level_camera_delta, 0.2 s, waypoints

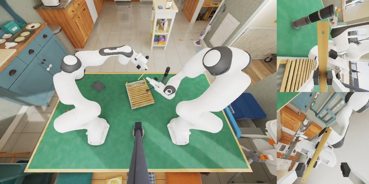R 88 682 540, -79 -28 54, -15 -76 -63, 72. L 75 656 638, 74 43 -52, 22 -88 -42, 15. Head 0 60. Camera 1656, 0 87 50, 100 0 0

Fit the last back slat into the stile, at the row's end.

R512485513516506479500 L493496496511502507497 E500500
